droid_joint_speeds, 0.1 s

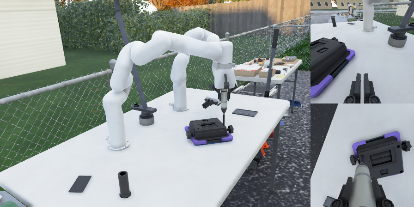R joints 23 24 20 83 -9 74 105, 520 39 248, 0 0 -100, -87 -49 0, 34. L joints -22 16 1 143 47 87 -164, 316 241 101, -31 -90 -30, -95 33 0, 5. Camera 1039 -1213 677, -59 74 -32, 80 60 -7

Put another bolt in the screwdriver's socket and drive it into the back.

[0.00, 0.02, -0.01, 0.08, -0.01, -0.09, 0.01, 1.00, 0.03, -0.68, -0.09, 0.33, 0.20, -0.60, 0.45, 0.92]
